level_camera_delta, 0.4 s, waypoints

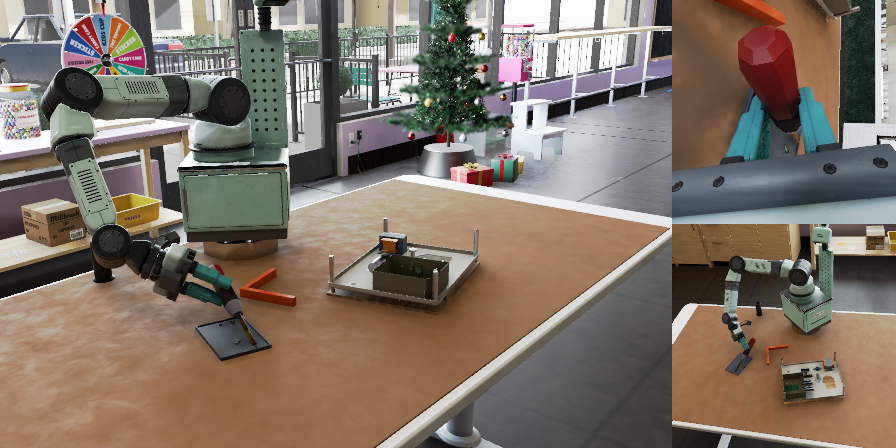R -235 510 1212, 90 44 1, 43 -89 -14, 31. Camera 572, -1 30 95, 100 2 0

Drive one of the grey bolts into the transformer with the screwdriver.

R485488527500500499469
